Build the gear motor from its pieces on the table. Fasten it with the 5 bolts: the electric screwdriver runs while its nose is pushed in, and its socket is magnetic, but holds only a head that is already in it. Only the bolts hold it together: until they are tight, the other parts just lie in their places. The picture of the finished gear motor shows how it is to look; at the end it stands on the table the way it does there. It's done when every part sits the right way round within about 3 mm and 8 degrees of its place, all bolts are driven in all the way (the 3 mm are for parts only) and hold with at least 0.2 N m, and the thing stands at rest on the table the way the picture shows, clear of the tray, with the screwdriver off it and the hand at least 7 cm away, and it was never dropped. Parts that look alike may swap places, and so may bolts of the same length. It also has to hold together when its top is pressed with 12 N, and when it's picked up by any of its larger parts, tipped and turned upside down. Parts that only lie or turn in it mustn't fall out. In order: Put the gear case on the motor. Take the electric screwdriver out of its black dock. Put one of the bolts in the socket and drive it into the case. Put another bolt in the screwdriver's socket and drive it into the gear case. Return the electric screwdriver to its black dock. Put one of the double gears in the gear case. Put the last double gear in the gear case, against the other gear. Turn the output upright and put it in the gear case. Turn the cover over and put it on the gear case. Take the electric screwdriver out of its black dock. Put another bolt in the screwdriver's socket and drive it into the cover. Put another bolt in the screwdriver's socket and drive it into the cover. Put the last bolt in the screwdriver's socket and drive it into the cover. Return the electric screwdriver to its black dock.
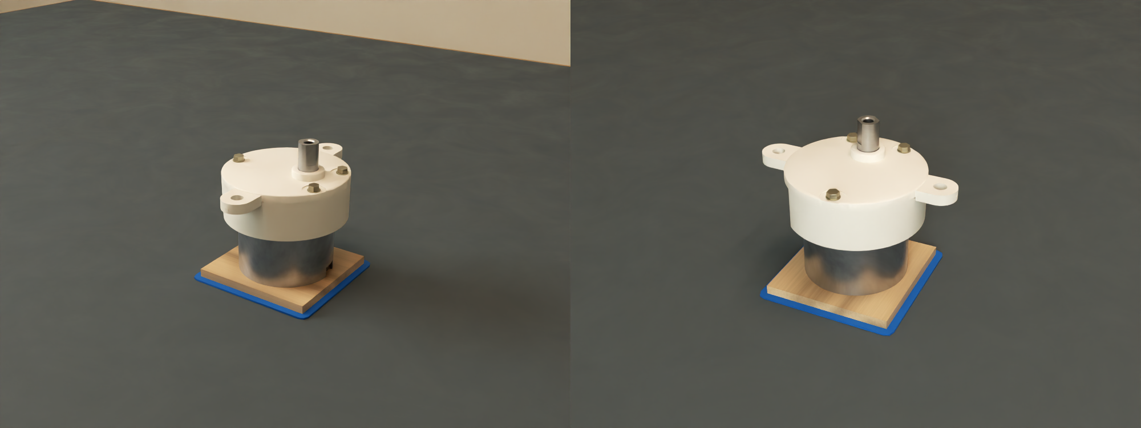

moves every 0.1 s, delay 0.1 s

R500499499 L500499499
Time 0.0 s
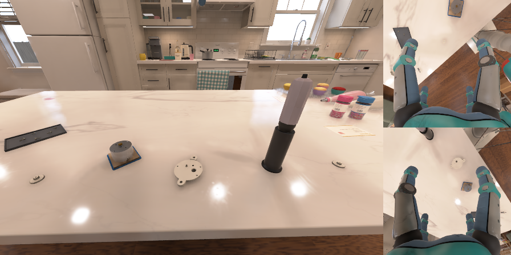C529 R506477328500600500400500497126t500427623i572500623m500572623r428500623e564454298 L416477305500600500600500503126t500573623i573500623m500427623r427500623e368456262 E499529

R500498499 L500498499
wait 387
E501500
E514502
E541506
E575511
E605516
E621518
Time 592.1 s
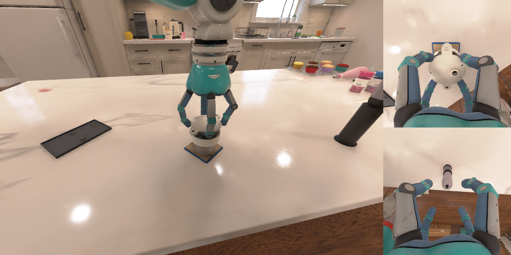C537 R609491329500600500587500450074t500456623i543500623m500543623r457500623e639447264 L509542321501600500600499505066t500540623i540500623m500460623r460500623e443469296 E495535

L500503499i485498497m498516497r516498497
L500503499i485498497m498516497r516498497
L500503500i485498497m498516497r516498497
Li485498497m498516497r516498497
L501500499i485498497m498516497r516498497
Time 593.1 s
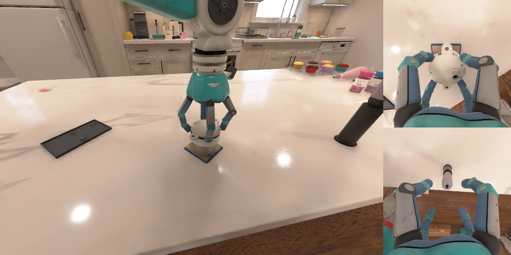C537 R609491329500600500587500450074t500456623i543500623m500543623r457500623e639447264 L509545321501600500600499505066t500540623i540500623m500460623r460500623e444471296 E495535

L500499499i484498497m498516497r516498497
Li484498497m498516497r516498497
Li484498497m498516497r516498497
L501498499i485498497m498516497r516498497
Li485498497m498516497r516498496
Li484498497m498516497r516498497
Li484498497m498516497r516498497
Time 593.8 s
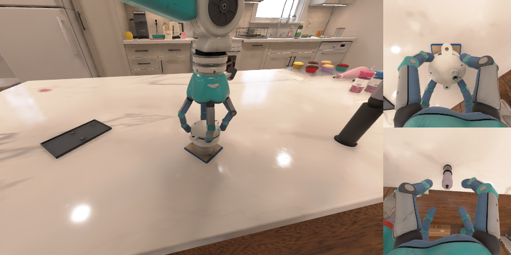C537 R609491329500600500587500450074t500456623i543500623m500543623r457500623e639447264 L509545321501600500600499505066t500540623i540500623m500460623r460500623e444471296 E495535

Li484498497m498517497r516498497
Li484498497m498517497r516498497
Li484498497m498517497r516498497
L500498499500499500500i484498497m498517496r516498496
Li484498497m498517496r516498496
Li484498497m498517496r516498496
L500499499i484498497m498516497r515498497
L500499499500501500500i484498497m498516497r515498497
L501499499500503500500i484498497m498516497r515498497
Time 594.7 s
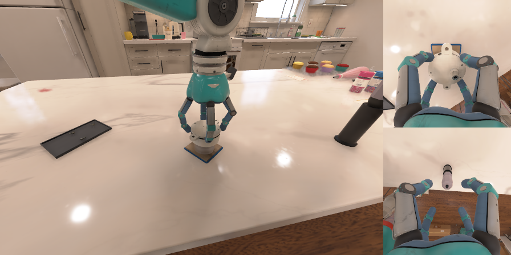C537 R609491329500600500587500450074t500456623i543500623m500543623r457500623e639447264 L509545321501600500600499506066t500540623i540500623m500460623r461500623e444471296 E495535

L501499499501503500500i484498497m498516497r515498497
L501499499501502500500i484498497m498516497r515498497
L501499499500500500500i484498497m498516497r515498497
L501499499500498500500i484498497m498516497r515498497
L501499499500496500500i484498497m498517497r515497497
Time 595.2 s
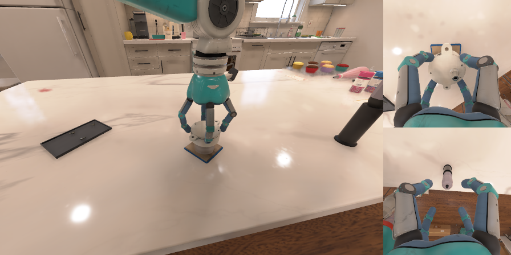C537 R609491329500600500587500450074t500456623i543500623m500543623r457500623e639447264 L509546321501600500600499503066t500540623i540500623m500460623r461500623e444472296 E495535

L501498499500496500500i484498497m498516497r515497497
L501498500i484498497m498517497r515497497
L501499500i484498497m498517497r515497497
L500499500500502500500i484498497m498517497r516497497
L500499500500503500500i484498497m498517497r516497497
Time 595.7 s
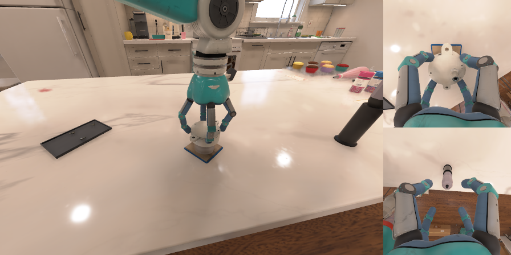C537 R609491329500600500587500450074t500456623i543500623m500543623r457500623e639447264 L509546321500600500600500507066t500539623i540500623m500460623r461500623e444472296 E495535

L500499499500502500500i484498497m498517497r516497497
Li485498496m498516496r516497496
Li485498496m498516496r516497496
L501498499500499500500i485498497m498516497r516497497
Li485498497m498516496r516497496
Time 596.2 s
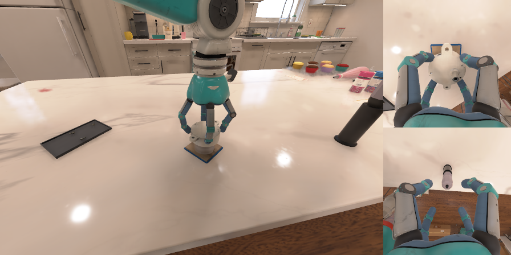C537 R609491329500600500587500450074t500456623i543500623m500543623r457500623e639447264 L509546321500600500600500504066t500540623i540500623m500460623r461500623e444472296 E495535

Li485498497m498515496r515497496
Li484498497m498516496r515497496
Li484498497m498516496r515497496
Li484498497m498516497r515497497
Li484498497m498516497r515497497
Li484498497m498516497r515497497
Li484497497m498516497r515497497
Li484497497m498517497r515497497
Lt500493499i489498498m499512498r511498498
Lt500498500i497499500m500503500r503499500
Lt500501500i501500500m500499500r499500500
Lt500502500i502500500m500498500r498500500
L500499499t500504500i503500500m500497500r497500500
Lt500505500i504500500m500496500r496500500
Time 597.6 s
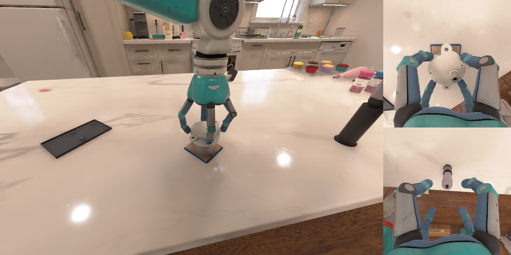C537 R609491329500600500587500450074t500456623i543500623m500543623r457500623e639447264 L509546321501600500600499505071t500542623i543500623m500457623r458500623e444472296 E495535

Lt500508500i507500500m500492500r492500500
Lm500494500
hold
hold
L500496500
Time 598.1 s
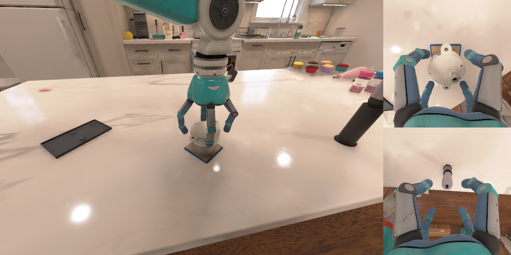C537 R609491329500600500587500450074t500456623i543500623m500543623r457500623e639447264 L509546321500600500600500505085t500549623i549500623m500451623r451500623e444472296 E495535

L500491500
L500484499
L500477498
L500474498
L499476499
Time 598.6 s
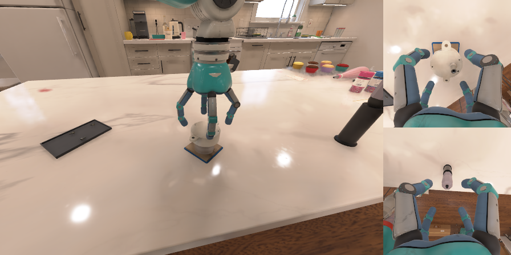C537 R609491329500600500587500450074t500456623i543500623m500543623r457500623e639447264 L509538321501600500600499505086t500550623i549500623m500451623r451500623e443467296 E495535

L499481500
L500489500
L500496499
hold
hold
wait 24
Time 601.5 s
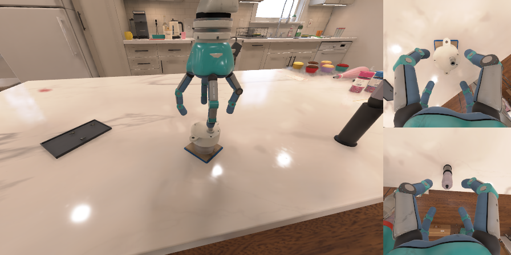C537 R609491329500600500587500450074t500456623i543500623m500543623r457500623e639447264 L509533321500600500600500505086t500550623i549500623m500451623r451500623e442464296 E495535

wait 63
Lt500503501i506500501m500497501r494500501
Lt500510502i521500499m500490501r481500499
Lt500514502i532500494m500483501r464500492
Lt500516500i534500489m500481499r466500489
Lt500511499i524500489r473500487
Lt500508498i514500492r485500490
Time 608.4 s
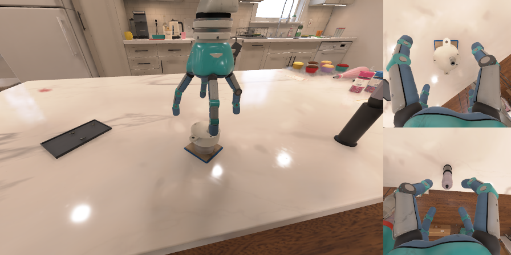C537 R609491329500600500587500450074t500456623i543500623m500543623r457500623e639447264 L509533321500600500600500505122t500567625i584500617m500431624r415500616e442464296 E495535

Li507500495
Li505500496
Lm500499500
Li503500497
hold
hold
Li502500498
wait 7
Lt500497500m500503500
R500499499 L491498502501505500500t500496502i502500498m500505502
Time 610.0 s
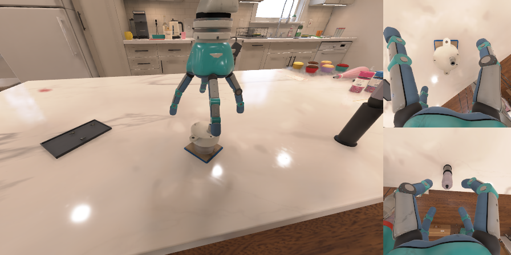C537 R609491329500600500587500450074t500456623i543500623m500543623r457500623e639447264 L509533321500600500600500505126t500573623i594500611m500427623r404500608e442464296 E495535

L479499505501511500500t500485504i500500499m500521505r501500501
L467500509500517500500t500474504i498500501m500538504r503500503
L459499511500522500500t500467501i496500503m500549498r505500504
L453498513500525500500t500473498i496500503m500541493r505500504
L451499513500525500500t500479494i496500503m500530488r505500504
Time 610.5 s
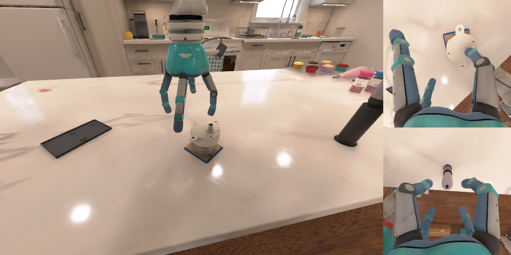C537 R609492329500600499587500450074t500456623i543500623m500543623r457500623e639447264 L496534325501600501598500481069t500546627i589500615m500463628r406500611e431464297 E495535

L450499513500526500500t500513496i504500497m500475496r498500498
L451499513500526500500t500507494i511500491m500480494r495500496
L451499513500526500500t500507496m500477501
L450499513500526500500t500500498m500492498r496500497
L450499513500526501500t500496496m500501496
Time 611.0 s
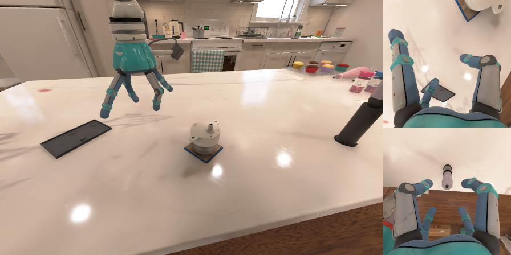C537 R609492329500600500587500450074t500456623i543500623m500543623r457500623e639447264 L469534332501600500578499438060t500539620i592500612m500465619r406500610e410464293 E495535

L451499513500526501500t500494494m500506493
L451498513500526500500t500488493m500505498
L451498513500526500500t500491497i501500499m500511498r503500503
L450499513501526500500t500487495i498500501m500520492r505500504
L452499513501526500500t500485493i496500504m500526486r505500504
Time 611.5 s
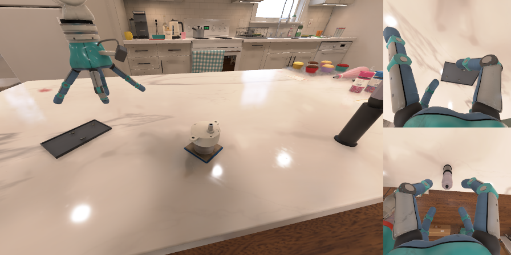C537 R609492329500600500587500450074t500456623i543500623m500543623r457500623e639447264 L442535340501600499540499408046t500528613i594500611m500469615r404500609e395465287 E495535

L455505512500524500500t500486490i495500504m500523479r505500504
L461513511500522501500t500488489i495500504m500516485r505500504
L472523508500516501500t500486493i495500503m500513494r505500504
L484529505500509500500t500488497m500509502r506500504
L493527502500504500500i497500502r506500504
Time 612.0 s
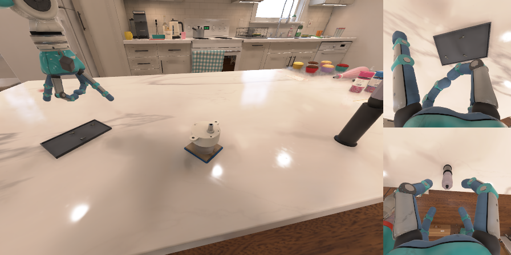C537 R609492329500600500587500450074t500456623i543500623m500543623r457500623e639447264 L420541346500600499501499400000t500509602i586500617m500499596r412500615e389469283 E495535

L497522501t500506506i504500497m500487513r498500498
L500512500i512500491m500487511r491500493
Lm500488509r488500491
hold
hold
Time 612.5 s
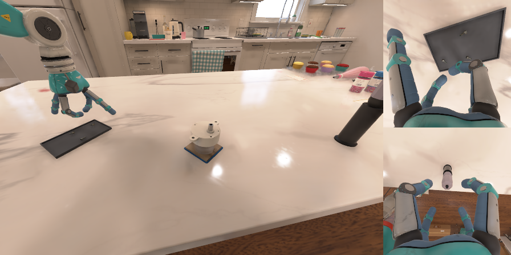C537 R609492329500600500587500450074t500456623i543500623m500543623r457500623e639447264 L418551347500600499497499400011t500513611i593500611m500489610r408500612e390475284 E495535

hold
hold
hold
hold
hold
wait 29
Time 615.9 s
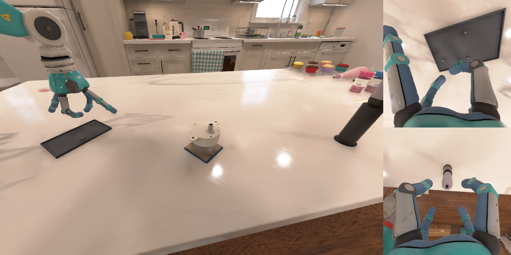C537 R609492329500600500587500450074t500456623i543500623m500543623r457500623e639447264 L418551347500600499497499400014t500514611i596500609m500487611r403500608e390475284 E495535

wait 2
R500501499
R500508498
R500516498501500499500
R500525498501501499500
R500534498
R501540499
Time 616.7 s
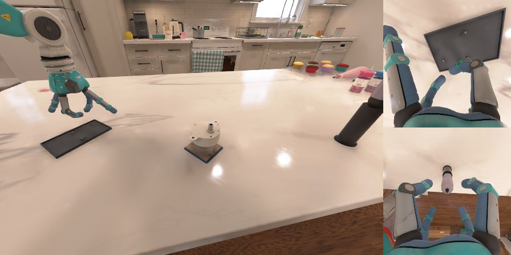C537 R609501329501600500586499449074t500456623i543500623m500543623r457500623e640450263 L418551347500600499497499400014t500514611i596500609m500487611r403500608e390475284 E495535

R500542499
R500538500
R500531500
R500523499
R500515499
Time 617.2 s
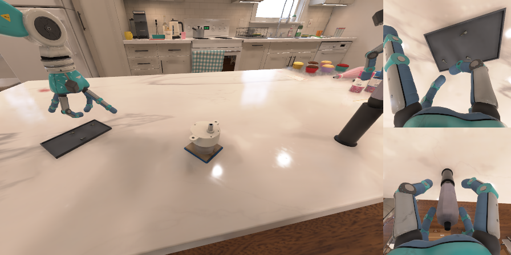C537 R609522329501600500586499449074t500456623i543500623m500543623r457500623e640456265 L418551347500600499497499400014t500514611i596500609m500487611r403500608e390475284 E495535

R499506499
hold
hold
Rt500505500i495500500m500495500r505500500
hold
Rt500505500i495500500r505500500
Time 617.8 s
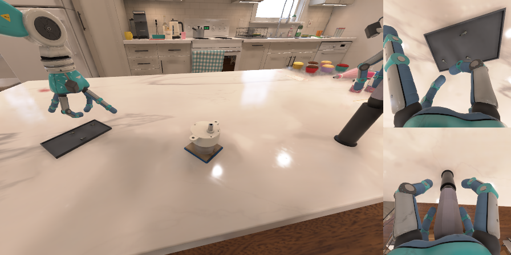C537 R609525329501600500586499449072t500457623i543500623m500543623r457500623e640457265 L418551347500600499497499400014t500514611i596500609m500487611r403500608e390475284 E495535

Rt500505500i495500500m500495500r505500500
Rt500505500i495500500m500495500r505500500
Rt500505500i495500500r505500500
Rt500505500i495500500m500495500r505500500
Rt500505500i495500500m500496500r505500500
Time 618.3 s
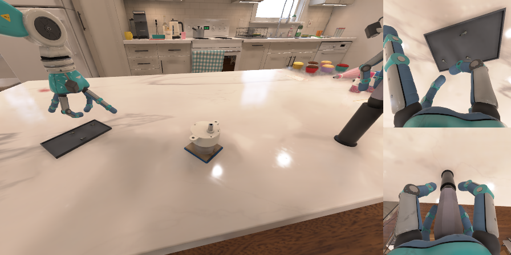C537 R609525329501600500586499449057t500465623i535500623m500535623r465500623e640457265 L418551347500600499497499400014t500514611i596500609m500487611r403500608e390475284 E495535

Rt500505500i495500500m500496500r505500500
Rt500505500i495500500m500496500r505500500
Rt500505500i495500500m500496500r505500500
Rt500505500i495500500m500496500r505500500
Rt500505500i495500500m500496500r505500500
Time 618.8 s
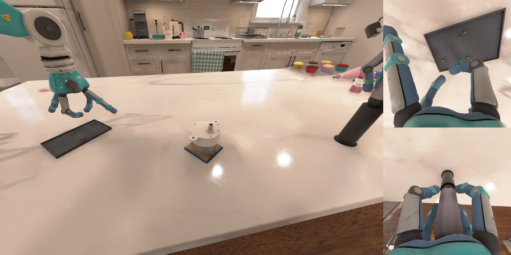C537 R609525329501600500586499449043t500473623i528500623m500529623r472500623e640457265 L418551347500600499497499400014t500514611i596500609m500487611r403500608e390475284 E495535

Rt500505500i495500500m500496500r505500500
Rt500505500i495500500m500496500r505500500
Rt500505500i495500500m500496500r505500500
Rt500505500i499500500m500496500r505500500
Rt500499500i501500500m500496500r503500500
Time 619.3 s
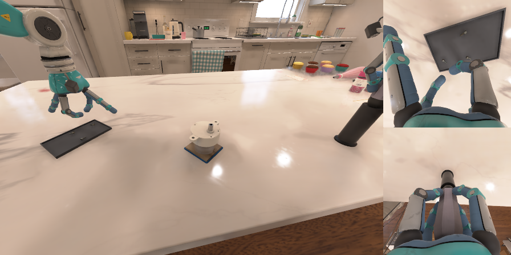C537 R609524329501600500586499449029t500481624i523500624m500524623r480500624e640457265 L418551347500600499497499400014t500514611i596500609m500487611r403500608e390475284 E495535

Rt500510495i484500493m500486494r515500493
Rt500523486i467500480m500470482r531500480
Rt500532476i457500464m500459466r541500464
hold
Rt500530478i459500465m500460468
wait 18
Ri459500466
hold
hold
Rm501460468
Rm501460468
Rm501460468
Rm501460468
Rm501460468
Rm501460468
Rt500529478m501460468
Rm501460468
Rm501460468
Rm501460468
Rm501460468
Rm501460468
Rm501460468
Rm501460468
Rm501460468
Rm501460468
Rm501460468
Rm501460468
Rt500529479m501460468
Rm501460468
Rm501460468
Rm501460468
Rm501460468
Rm501460468
Rm501460468
Rm501460468
Rm501460468
Rm501460468
Rm501460468
Rm501460468
Rm501460468
Rm501460468
Rm501460468
Rm501460468
Rm501460468
Rm501460468
Rm501460468
Rm501460468
Rm501460468
Rm501460468
Rm501460468
Rm501460468
Rm501460468
Rm502460468
Rm502460468
Rm502460468
Rm502460468
Rm502460468
Rm502460468
Rm502460468
Rm502460468
Rm502460468
Rm502460467
Rm502460467
Rm502460467
Rm502460467
Rm502460467
Rm502460467
Rm502460467
Rm502460467
Rm502460467
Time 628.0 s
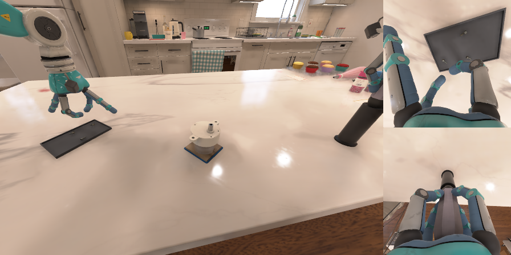C537 R609525329501600500586499449025t500483622i520500622m500521622r482500622e640457265 L418551347500600499497499400014t500514611i596500609m500487611r403500608e390475284 E495535

Rm502460467
Rm502460467
Rm502460467
Rm502460467
Rm502460467
Rm502460467
Rm502460467
Rm502460467
Rm502460467r540499464
Rm502460467r540499464
Rm502460467
Rm502460467
Rt501529479m502460467
Rt501529479m502460467
Rt501529479m502460467
Rt501529479m502460467
Rt501529479m502460467
Rt501529479m502460467
Rm502460467
Ri459499465m502460467
Ri459499465m502460467
Ri459499465m502460467
Ri459499465m502460467
Ri459499465m502460467
Ri459499465m502460467
Ri459499465m502460467
Ri459499465m502460467
Ri459499465m502460467
Ri459499465m502460467
Ri459499465m502460467
Ri459499465m502460467
Ri459499465m502460467
Ri459499465m502460467
Ri459499465m502460467
Ri459499465m502460467
Ri459499465m502460467
Ri459499465m502460467
Ri459499465m502460467
Rt501529480i459499465m503460467r540499465
Rt501529480i459499465m503460467r540499465 L500503499
Rt501529480i459499465m503460467r540499465 L501511498501500500500
Rt501529479i459499465m503460467 L501517498
Rt501529479i459499465m503460467 L502520498501499501500
Rt501529480i459499465m503460467r540499465 L501518498
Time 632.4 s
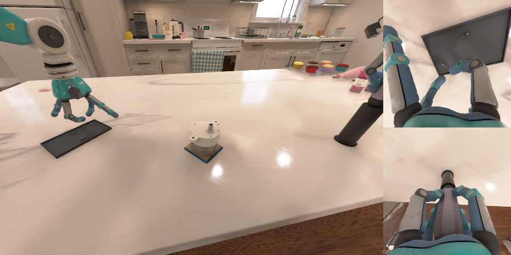C537 R609525329501600500586499449025t500483622i520500622m500521622r482500622e640457265 L418556346500600500497500400014t500514611i596500609m500487611r403500608e391478284 E495535

Rt501529480i459499465m503460467r540499465 L500513497
Rt501529479i459499465m503460467r540499465 L500507496
Rt501529479i459499465m503460467r540499465 L500501496
Rt501529479i459499465m503460467r540499465 L500499496
Rt501529480i459499465m503460468r540499465
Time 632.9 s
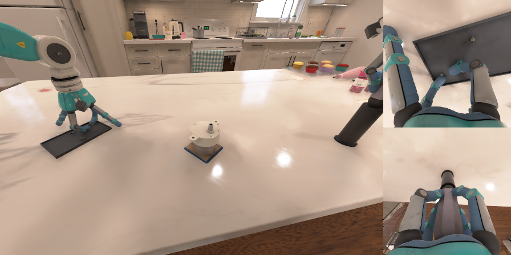C537 R609525329501600500586499449025t500483622i520500622m500521622r482500622e640457265 L419562345500600501498501400014t500514611i596500609m500486611r403500608e391481284 E495535

Rt501529480i459499465m503460467r540499465
Rt501529480i459499465m503460467r540499465 Lt500500501
Rt501529479i459499465m503460467r540499465
Rt501529479i459499465m503460467r540499465 L500499499
Rt501529480i459499465m503460468r540499465
Rt501529480i459499465m503460468r540499465
Rt501529480i459499465m503460468r540499465 L500500499
Rt501529479i459499465m503460467r539499465 Lt500501501m500499501
Rt501529479i459499465m503460467r539499465
Rt501529480i459499465m503460468r539499465
Rt501529479i459499464m503460467r539499465
Rt501529479i459499464m503460467r539499465
Rt501529479i459499464m503460467r539499465
Rt501529480i459499465m503460467r539499465 Lt500502502
Rt501529480i459499465m503460467r539499465
Rt501529479i459499464m503460467r539499465
Rt501529479i459499464m503460467r539499465
Rt501529479i459499464m503460467r539499465 Lm500499502
Rt501529479i459499464m503460467r539499465
Rt501529479i459499464m503460467r539499465
Rt501529479i459499464m503460467r539499465 Lt500502502
Rt501529479i459499464m503460467r539499465
Rt501529479i459499464m503460467r539499465 Lm500498501
Rt501529479i459499464m503460467r539499465
Rt501529479i459499464m503460467r539499465 Lt500503502
Rt501529479i459499464m503460467r539499465
Rt501529479i459499464m503460467r539499465
Rt501529479i459499464m503460467r539499465
Rt501529479i459499464m503460467r539499465
Rt501529479i459499464m503460467r539499465 Lm500498501
Rt501529479i458499464m503460467r539499465
Rt501529479i458499464m503460467r539499465
Rt501529479i458499464m503460467r539499465
Rt501529479i458499464m503460467r539499465
Rt501529479i458499464m503460467r539499465
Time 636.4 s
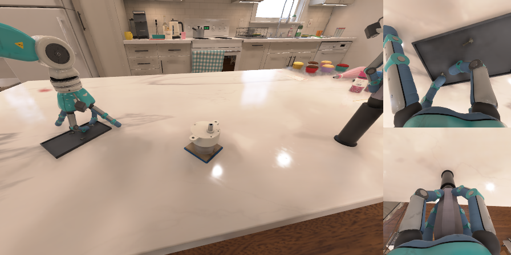C537 R609525329501600501586499449025t500483622i520500622m500521622r482500622e640457265 L419562345500600500498500400014t500514611i596500609m500486611r403500608e391481284 E495535

Rt501529479i458499464m503460467r539499465
Rt501529479i458499464m503460467r539499465
Rt501529479i458499464m503460467r539499465
Rt501529479i458499464m503460467r539499465
Rt501529479i458499464m503460467r539499465
Rt501529479i458499464m503460467r539499465 Lt500502502m500499501
Rt501529479i458499464m503460467r539499465 Lt500496501m500504501
Rt501529479i458499464m503460467r539499465 Lt500495500m500505500
Rt501529479i458499464m503460467r539499465 Lm500505500
Rt501529479i458499464m503460467r539499465 Lt500495500m500505500
Rt501529479i458499464m503460467r539499465 Lt500496500m500505500
Rt501529479i458499464m503460467r539499465 Lt500496501
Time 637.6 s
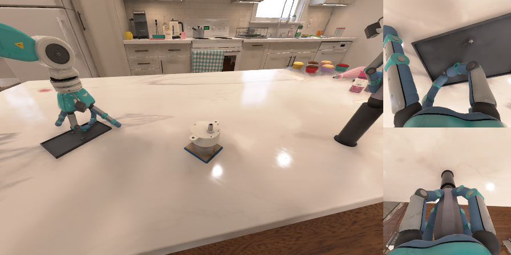C537 R609525329501600500586499450025t500483622i520500622m500521622r482500622e640457265 L419562345500600500498500400001t500507611i596500609m500493611r403500608e391481284 E495535

Rt501529479i458499464m503460467r539499465 Lt500501500m500501500
Rt501529479i458499464m503460467r539499465 Lt500498498i499500501m500504497r502500501
Rt501529479i458499464m503460467r539499465 Li497500502m500505496r503500503
Rt501529480i458499464m503460467r539499466 Lt500497498i496500503r504500503
Rt501529480i458499464m503460467r539499466 Li497500503r505500504
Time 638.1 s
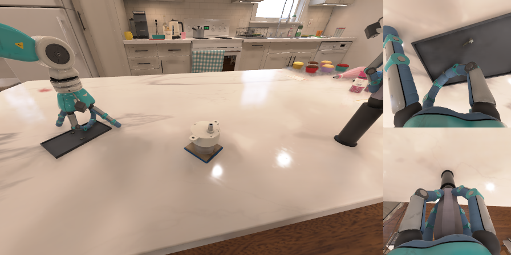C537 R609525329501600500586499449025t500483622i520500622m500521622r482500622e640457265 L419562345500600500498500400000t500506610i595500610m500494610r405500610e391481284 E495535

Rt501529480i458499464m503460467r539499466 Li495500504
Rt501529479i458499464m503460467r539499465 Li495500504r505500504
Rt501529479i458499464m503460467r539499465 Lt500496498m500506497r505500503
Rt501529480i458499464m503460467r539499466 Lr504500503
Rt501529480i458499464m503460467r539499466 Li497500502r504500503
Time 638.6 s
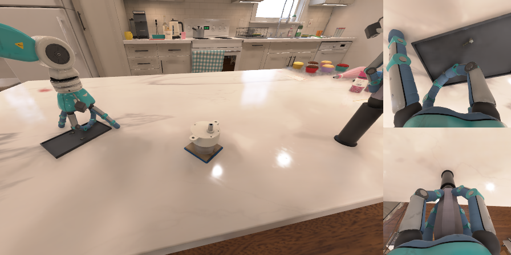C537 R609525329501600500586499449025t500483622i520500622m500521622r482500622e640457265 L419562345500600500498500400000t500506610i590500614m500494610r411500614e391481284 E495535

Rt501529480i458499464m503460467r539499466 Li497500502m500506496r505500503
R500493499t501529480i458499464m503460467r539499466 L501496500i496500502r503500502
R500484499t501529480i458499464m503460467r539499466 L501489500i496500503
R500470499t501529480i458499464m503460467r539499466 L503479497t500496497i495500503r504500502
R500458499t501529480i458499464m503460467r539499466 L507472493i495500503m500507494r503500502
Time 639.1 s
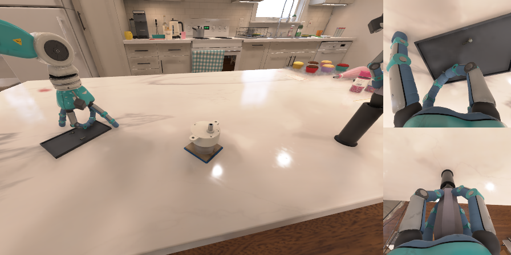C537 R609521329501600500586499449025t500483622i520500622m500521622r482500622e640456265 L419560345500600500498500400000t500505611i586500616m500494611r414500617e391480283 E495535

R501450499t501529480i458499464m503460467r539499466 L516471486500501500500t500495496i497500502m500509494r504500502
R501448499t501529480i458499464m503460467r539499466 L526475478500502500500t500494496i496500502m500509493r504500502
R495449499500500501500t501529480i458499464m503460467r539499466e496485501 L532479473t500494495i496500502m500510492r504500502
R487452498499500503500t501529480i458499464m503460467r539499466 L534481471500501500500i496500502r504500502e499485500
R475464498497500507500t501529480i458499464m503460467r539499466 L535483471499502500500i496500502r504500502
